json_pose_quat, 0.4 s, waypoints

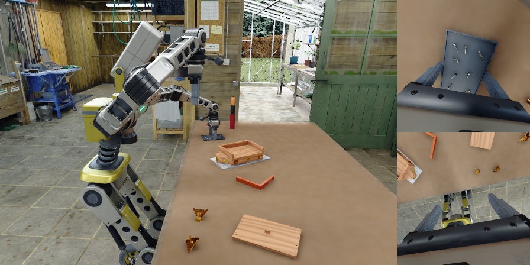R 364 -176 439, 0 0 -100, 0 -100 0, 110. L 423 610 12, 0 0 -100, -27 96 0, 96. Base. Camera 436 -1165 646, -6 94 -32, 100 6 0
{"right": {"position": [0.364, -0.176, 0.439], "rotation": [0.001, -1.000, -0.001, -0.001], "gripper": 0.110}, "left": {"position": [0.423, 0.610, 0.012], "rotation": [0.000, -0.136, 0.991, 0.001], "gripper": 0.096}, "base": [0.000, 0.000, 0.000]}

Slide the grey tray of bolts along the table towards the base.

{"right": {"position": [0.363, -0.177, 0.439]}, "left": {"position": [0.352, 0.467, 0.021], "rotation": [0.000, -0.068, 0.998, 0.001], "gripper": 0.080}}
